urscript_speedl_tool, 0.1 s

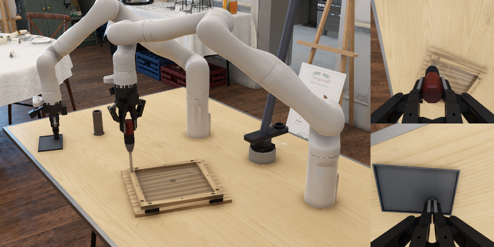R -547 793 1874, 0 100 0, -30 0 95, 2. L -202 620 1535, 0 100 -2, 80 1 59, 32. Camera 821, -1 37 93, 100 2 0

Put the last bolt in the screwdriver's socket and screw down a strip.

speedl(in_tool([0.000, 0.000, 0.000, 0.00, 0.00, 0.00]), a=5) # right
rq_move(251) # right
speedl(in_tool([0.000, 0.000, 0.000, 0.00, 0.00, 0.00]), a=5) # left
rq_move(188) # left
